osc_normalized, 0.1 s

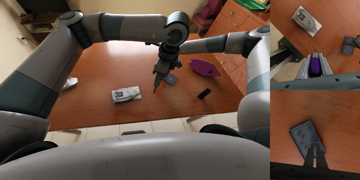R 617 -312 30, 0 0 -100, -10 100 0, 8. L 403 -154 264, 0 0 -100, 84 -55 0, 29. Base. Camera 123 -9 679, 50 -5 -86, -9 -100 0

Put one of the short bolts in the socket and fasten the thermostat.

[0.001, 0.001, -0.014, 0.001, 0.001, 0.014, 0.86, 0.000, 0.000, 0.000, 0.000, 0.000, 0.000, 0.70, 0.000, 0.000, 0.000]
